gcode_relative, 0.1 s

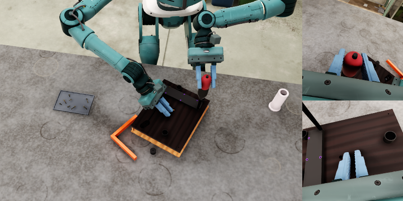R 568 -113 826, 40 58 -70, 82 -57 0, 12. L 589 1 1013, 85 -4 -53, -7 -100 -3, 34. Base. Camera 1154 -239 1830, -54 6 -84, 10 100 0

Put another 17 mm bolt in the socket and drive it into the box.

T1 G91 G1 X0.0 Y0.0 Z0.0 A0.0 B0.0 C0.0 S11.4
T2 G91 G1 X0.0 Y0.0 Z0.0 A0.0 B0.0 C0.0 S9.8
